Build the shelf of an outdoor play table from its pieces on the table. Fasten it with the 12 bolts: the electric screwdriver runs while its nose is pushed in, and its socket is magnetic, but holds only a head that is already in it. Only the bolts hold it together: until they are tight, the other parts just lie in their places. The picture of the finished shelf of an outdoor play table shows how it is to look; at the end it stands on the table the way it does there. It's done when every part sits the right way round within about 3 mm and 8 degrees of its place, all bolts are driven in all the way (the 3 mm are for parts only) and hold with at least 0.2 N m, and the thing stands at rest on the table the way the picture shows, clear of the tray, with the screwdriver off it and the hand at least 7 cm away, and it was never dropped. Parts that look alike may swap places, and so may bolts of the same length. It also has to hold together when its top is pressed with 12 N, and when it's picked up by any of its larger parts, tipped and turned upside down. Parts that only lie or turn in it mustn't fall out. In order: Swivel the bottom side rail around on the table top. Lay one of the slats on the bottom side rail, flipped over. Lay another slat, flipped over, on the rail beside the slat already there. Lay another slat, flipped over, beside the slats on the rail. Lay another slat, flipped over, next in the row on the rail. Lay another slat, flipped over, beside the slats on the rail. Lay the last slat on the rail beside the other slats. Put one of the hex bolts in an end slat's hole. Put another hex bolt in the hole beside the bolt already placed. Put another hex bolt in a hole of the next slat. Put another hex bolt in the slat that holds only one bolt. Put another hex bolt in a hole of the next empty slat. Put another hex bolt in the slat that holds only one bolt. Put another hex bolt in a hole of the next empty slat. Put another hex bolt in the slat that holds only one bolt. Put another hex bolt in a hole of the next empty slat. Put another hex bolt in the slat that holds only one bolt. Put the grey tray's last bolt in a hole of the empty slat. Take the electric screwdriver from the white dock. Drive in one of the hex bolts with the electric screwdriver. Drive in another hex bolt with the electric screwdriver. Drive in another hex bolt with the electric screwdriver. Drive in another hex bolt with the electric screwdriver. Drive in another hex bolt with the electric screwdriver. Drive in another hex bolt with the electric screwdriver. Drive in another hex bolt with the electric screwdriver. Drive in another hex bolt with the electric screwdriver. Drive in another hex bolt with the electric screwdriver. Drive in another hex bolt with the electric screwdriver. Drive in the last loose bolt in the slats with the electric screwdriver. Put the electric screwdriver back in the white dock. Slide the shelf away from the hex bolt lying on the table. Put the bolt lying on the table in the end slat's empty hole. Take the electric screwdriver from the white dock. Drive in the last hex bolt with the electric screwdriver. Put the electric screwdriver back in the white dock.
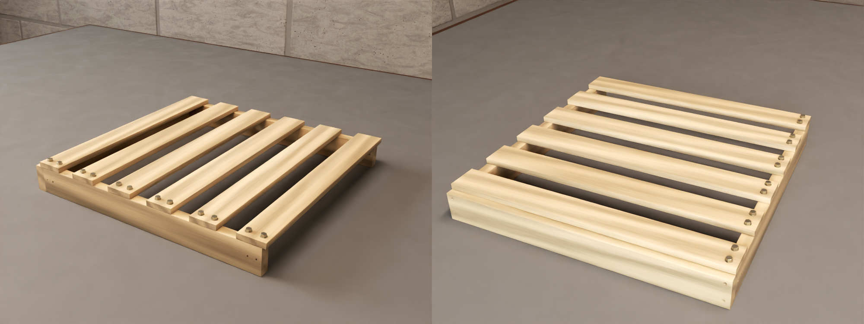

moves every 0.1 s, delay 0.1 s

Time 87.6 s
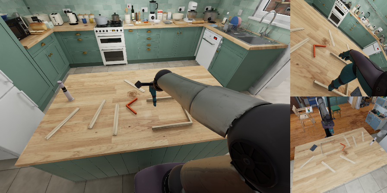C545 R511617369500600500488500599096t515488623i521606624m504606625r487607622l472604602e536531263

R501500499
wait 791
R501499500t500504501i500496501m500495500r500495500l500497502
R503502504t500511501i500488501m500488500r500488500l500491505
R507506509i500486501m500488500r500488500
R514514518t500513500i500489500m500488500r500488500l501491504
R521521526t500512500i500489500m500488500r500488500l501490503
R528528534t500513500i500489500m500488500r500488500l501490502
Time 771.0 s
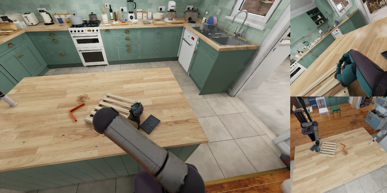C545 R476676406452522585587497550000t518538606i519553607m507544569r490541562l478539556e462589311

R495502497507507504500
hold
R500500499502501501500
hold
hold
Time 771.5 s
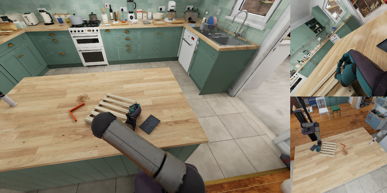C545 R475676405459513590591497542000t518538606i519553607m507544569r490541562l478539556e459595309

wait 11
R500499500
hold
R500499501
R499499501
R498499502
R498500502
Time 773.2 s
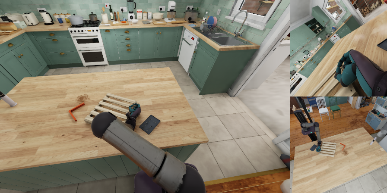C545 R474676406459512590591497542000t518538606i519553607m507544569r490541562l478539556e459595310

R499500502
R499501502
hold
hold
hold
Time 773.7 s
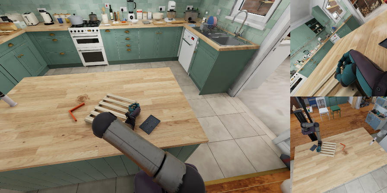C545 R473677407459512590591497542000t518538606i519553607m507544569r490541562l478539556e460596310

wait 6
R501500500
R501501500
R501502500
hold
R501501499
R502500498
R502500497
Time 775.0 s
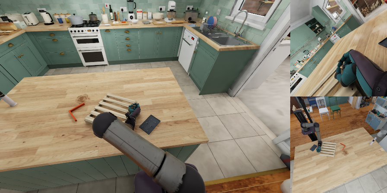C545 R473678407459512590591497542000t518538606i519553607m507544569r490541562l478539556e460597310

R503499497
R502500497
R502500498
R502500498
hold
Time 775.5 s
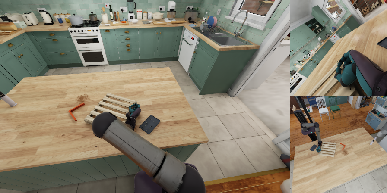C545 R474678406459512590591497542000t518538606i519553607m507544569r490541562l478539556e459597310

Ri500499500
Rt500499500i500501500
Rt500497500i500503500
Rt500496500i500504500
Rt500499500i499505500m500500502r500500501l500500501
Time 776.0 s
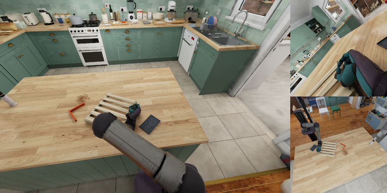C545 R474678406459512590591497542000t517537606i519554608m507544569r490541562l478539556e459597310

Rr500500502l500500502
Rt500500501m500500502
Rm500500502r500500502l500500502
Rm500500502
Rr500500502
Rm500500502r500499501
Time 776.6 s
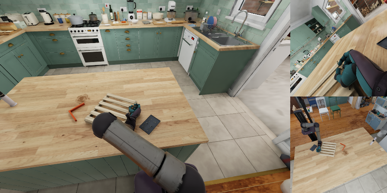C545 R474678406459512590591497542002t517534607i518559608m507544574r490540566l478539559e459597310

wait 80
R501499499499500500500
R502498499498497500500
R505497498497492499500
R510496496495485497500
R513496495493478494500
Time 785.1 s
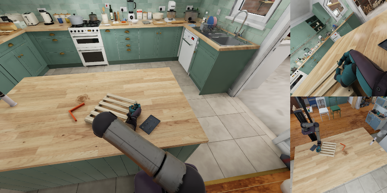C545 R474678405454515587588498547002t517534607i518559608m507544574r490540566l478539559e460596310

R516497493490472492500
R517498492489468491500e517490519
R518499492489466490500
R517500492491466489500
R517500492492465488500e522502528
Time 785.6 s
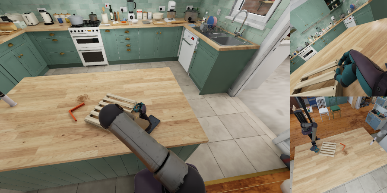C545 R480677401422536552555498584002t517535607i518559608m507544574r490540566l478539559e468590319

R517500492494465487500
R516500492495464487500
R515501492497464487500e518516523
R514501493498464487500
R514501492500464487500
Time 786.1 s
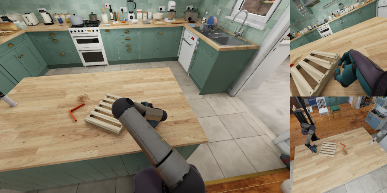C545 R486679396416553509509499600002t517535607i518559608m507544574r490540566l478539559e475594327

R514500492501464487500e514522518
R513500492503464488500
R512501492504464489500
R511501491505464490500
R512502491506464490500e517510513
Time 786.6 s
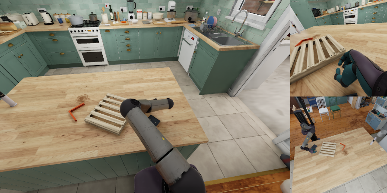C545 R492681391438570465451499587002t517535607i518559608m507544574r490540566l478539559e482605336

R511502490506464491500e521497513
R512501491507465493500e525486513
R511500490508465494500e525483512
R511501489509464495500e521487509
R511502489509464496500e515491506
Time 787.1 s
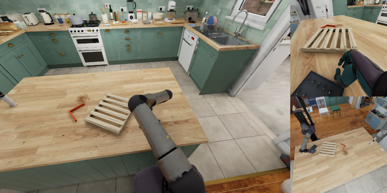C545 R498682386472580448412500548002t517535607i518559608m507544574r490540566l478539559e492601341

R511502488509464497500e513492505
R511502488508464498500e511492504
R511502487508463498500e507494502
R512502487508463499500
R512502486507463500500e496499498
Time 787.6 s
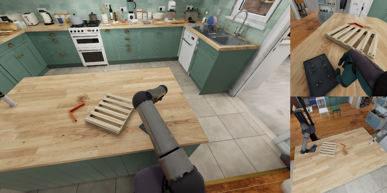C545 R503684381501587451400501499002t517535607i518559608m507544574r490540566l478539559e495597342

R512503486506463501500e496497497
R513504486505463502500
R513504486505463502500
R513504486504463502500
R513504486503465502500
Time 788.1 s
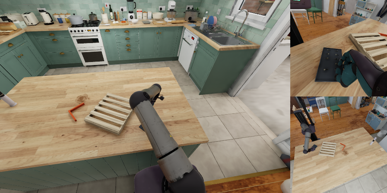C545 R510685375525592469420502440002t517535607i518559608m507544574r490540566l478539559e490596339

R512505488502468502500
R510505490501475501500
R507504493500483501500
R505503495500490500500
hold
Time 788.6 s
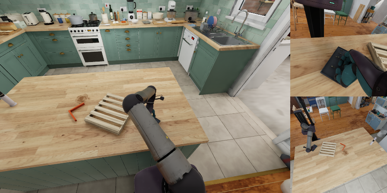C545 R514687372532593481445502417002t517535607i518559608m507544574r490540566l478539559e485596336

hold
hold
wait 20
R503499498
R506500496500502500500
R509501494500503500500
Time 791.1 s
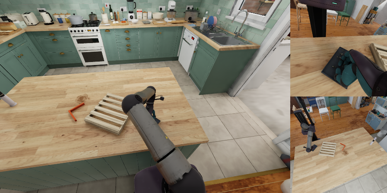C545 R515688371533593482447502415002t517535607i518559608m507544574r490540566l478539559e484596335

R510502493500504500500
R510503493
R508504494500502500500
R505505497
R503505498
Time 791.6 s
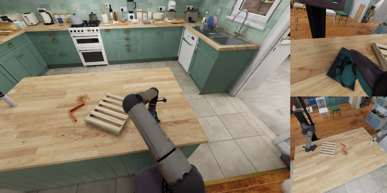C545 R518689369532593480443502418002t517535607i518559608m507544574r490540566l478539559e485596336

hold
R501501499
hold
hold
Ri500500501
hold
hold
hold
hold
R501500499
hold
Ri500501501
hold
hold
Ri499501501
hold
hold
Ri499502501
R502500499
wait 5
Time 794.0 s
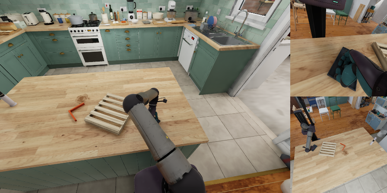C545 R519690369532593480443502418002t518534607i518559608m507544574r490540566l478539559e485597336

Ri499501500
hold
hold
hold
hold
hold
hold
hold
Ri500500501
hold
hold
R500501500
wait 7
R501500500
Ri499500500
hold
hold
hold
hold
hold
hold
Rt500504500i500495500
hold
Ri501495500
Rt500497500i500499500
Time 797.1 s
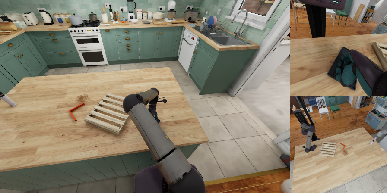C545 R519690369532593480443502418000t518538607i519555608m507544574r490540566l478539559e485597336

Rt500498499m500500499l501500500
Rr500500499l501500499
Rt500501500m500500498
hold
Rt500501500i500499500r500501499
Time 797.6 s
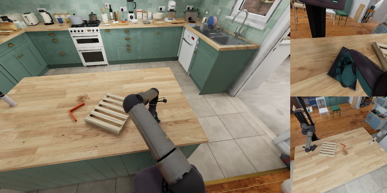C545 R519690369532593480443502418000t518536606i519555608m507544573r490540565l479539558e485597336

R501499499t500501499m500500499r500501498l500500499
R501498499t500502499i500498499m500500498
R501496499r499500498l500500498
R501494499
R501492499m500500499
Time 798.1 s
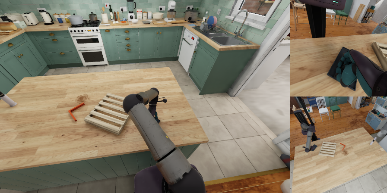C545 R519689369532593480443502418000t518537606i519554608m507544571r490541563l479540557e485596336

R501490499
hold
hold
hold
hold
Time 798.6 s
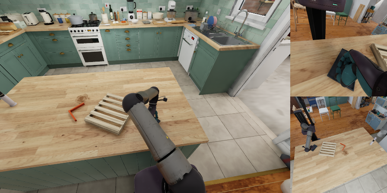C545 R519687369532593480443502418000t518537606i519554608m507544570r490540562l479540556e485595335

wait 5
Rt500501500
R501498499
hold
R500497500501502501500
R499498501500504500500
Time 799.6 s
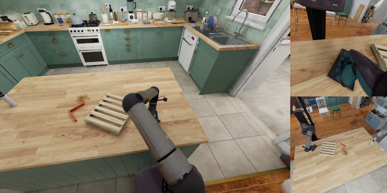C545 R519686369532593480443502418000t518537606i519554608m507544570r490540562l479540556e485594335

R496497502500510500500
R493496504499517499500
R489494506499525499500
R486493508498531499500
R484494509497535498500
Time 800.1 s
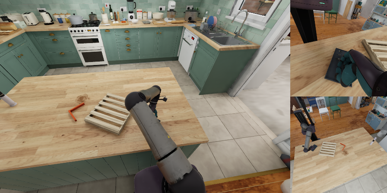C545 R514684371526592471422502437000t518537606i519554608m507544570r490540562l479540556e489594337

R484494510496536498500
R484495510495537499500
R485495509495537499500
R485495509494537500500
R485495509493536500500
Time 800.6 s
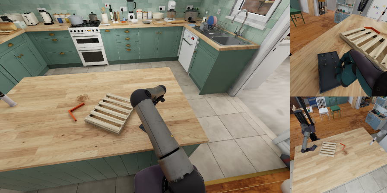C545 R507682374509589455401502483000t518537606i519554607m507544570r490540562l479540556e494592339

R486495509492536501500t500502499
R486496508492536502500
R486496507492537503500
R486495507492536504500
R487496507492536505500
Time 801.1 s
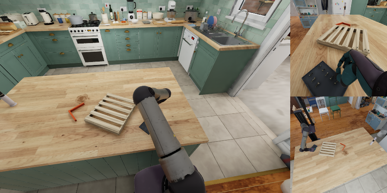C545 R498680378475582448410501544000t517537606i519554607m507544570r490540562l479540556e497587339

R487496507493536506500
R487497506493536507500
R486496505493535508500
R486497504494535509500
R486497504495535510500e495486491
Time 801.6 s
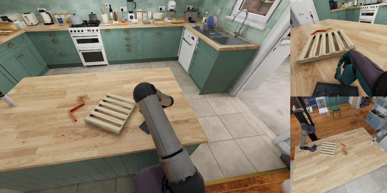C545 R491679382444572460442500581000t517537606i519554607m507544570r490540562l479540556e498581337

R486498504496535511500
R486498505497535511500
R487498506498535512500
R488497507499535513500e492492491
R489498508501535513500
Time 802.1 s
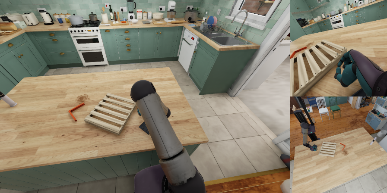C545 R484678386419559495492499600000t517537606i519554607m507544570r490540562l479540556e496575333

R489498509502535513500
R490498510504535513500
R490498510505535513500e479507491
R489499511507535513500i500499500
R488499510508534512500
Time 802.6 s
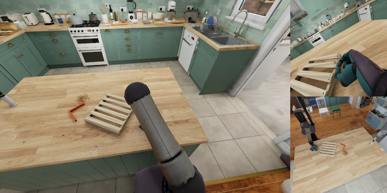C545 R478676393420539546549498587000t518538605i519553607m507544570r490540562l479540556e488576329

R501499499500499500500
Ri500499500
hold
Rt500501500
hold
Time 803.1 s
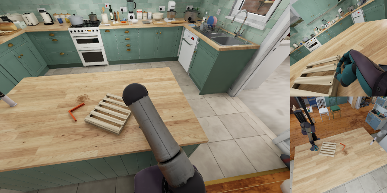C545 R482678389419539545548498588000t518538605i519552607m507544570r490540562l479540556e493577325

hold
Ri500499500
hold
hold
Rt500501500
hold
Ri500499499
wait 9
Ri500501500
Rt500498500i500504500m499500502r500500502l500500502
Rt500496501i499506501
Ri499506501m500500502
Rm500500502r500500502l500500502
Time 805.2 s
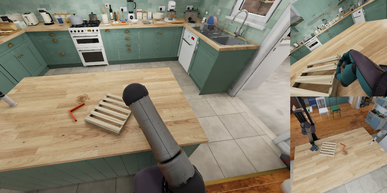C545 R478676393420539545548498587000t518537606i519557608m506544571r490540564l478539558e489576329

Rm500500502
Rr500500502
Rm500500501
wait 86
R501499499
R501498498499500499500
R499498494498499497500
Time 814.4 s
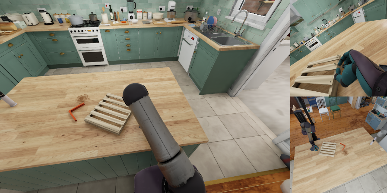C545 R478676393420539545548498587002t518535607i518559608m506544574r490540566l478539560e489575329

R496499489497498494500
R493502483495496490500t500504500i501494500
R489505476493495486500
R487509472491494483500i501494500e484482473
R486511471491494482500i500496499
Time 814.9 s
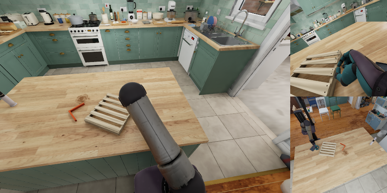C545 R475678386424553538544499590000t518538607i519554608m506544574r490540566l478539560e487571324

R488512474492495484500t500503499
R491511480494496488500t500504499
R495508487496498492500t500500499
R498506492t500502498i501496498m500500499r500500499l501500499
R499503496499499498500t500504497i501494497m500500497r500500497l501500497
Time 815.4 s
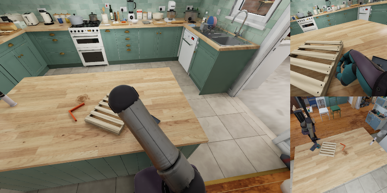C545 R471683377434570527538500592000t517540606i519552608m506544574r490540566l478539560e481566315

R500502498t501506497i501493496m500500497
Rm500500497r500500497l501500497
Rm500500497r500500497l501500498
Rm500500497l501501498
Rm500500497r500500497l500500498
Rm500500497l500500498
Rm500500497r500501497l500500498
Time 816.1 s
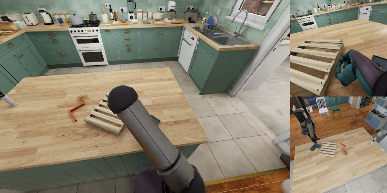C545 R471684377435571526537500593000t517540606i519551608m507544566r490540560l479540554e480566315

Rm500500497r500501497l500501498
Rm500500497l500501498
Rm500501498r500501498
Rl500501499
Rr500501499
Rr500502499
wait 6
R500500500
R498501501
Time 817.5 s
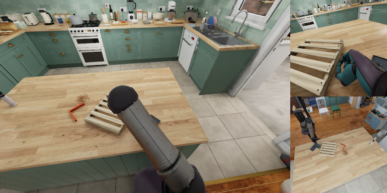C545 R471684377435571526537500593000t517540606i519551608m507545563r490543556l478542551e480566315

R495503502
R493504502
R491503502
R491502503
R491500503
